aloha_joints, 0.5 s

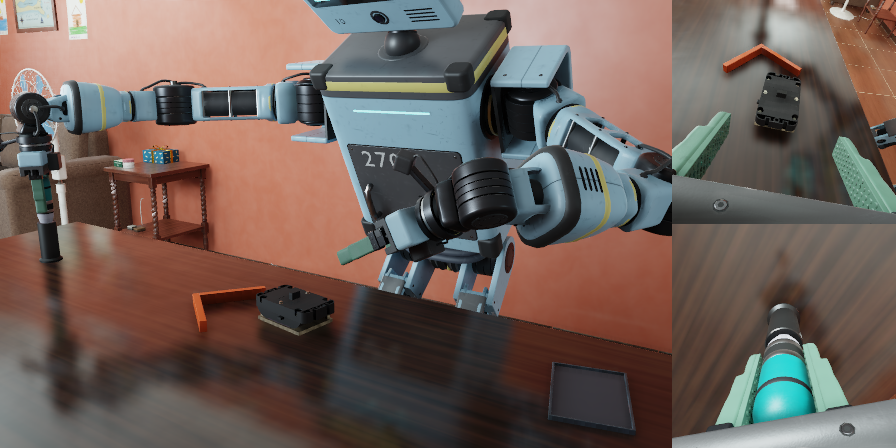R joints 116 64 -83 44 -93 92 24, 517 -668 126, -1 2 -100, -70 -72 0, 35. L joints 89 52 -60 96 -53 69 -69, 504 159 160, -13 -86 -50, -99 15 0, 92. Torso joints 369. Base. Camera 1237 604 414, -80 -55 -25, -57 82 -1
[1.556, 0.914, -1.044, 1.668, -0.929, 1.209, -1.207, 0.84, 2.018, 1.121, -1.447, 0.773, -1.623, 1.606, 0.422, 0.32, 0.369, 0.000, 0.000, 0.000]

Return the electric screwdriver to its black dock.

[1.556, 0.914, -1.044, 1.668, -0.929, 1.209, -1.207, 0.84, 2.023, 1.119, -1.446, 0.771, -1.622, 1.616, 0.420, 0.54, 0.369, 0.000, 0.000, 0.000]
